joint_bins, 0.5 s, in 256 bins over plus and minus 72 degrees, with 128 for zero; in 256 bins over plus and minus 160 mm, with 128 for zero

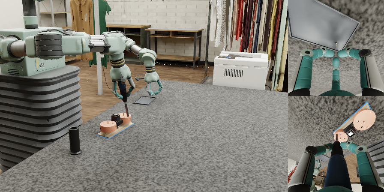R joints 99 18 -99 91 -99 79 42, 516 23 177, 2 30 -95, -99 -10 -5, 22, tips 0 -16 146, 19 10 146, -16 10 146. L joints 87 72 -106 91 -118 77 144, 470 511 31, 11 5 -99, -81 58 -6, 13, tips 0 14 132, 13 -7 133, -12 -7 133. Torso joints 313. Base. Camera 1097 -1095 555, -38 88 -30, 92 40 0

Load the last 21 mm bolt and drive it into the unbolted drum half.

130 128 129 128 129 130 127 13 128 128 128 128 128 128 128 128 128 128 127 127 126 130 130 124 0 128 122 128 122 131 128 133 131 129 128 128 128 128
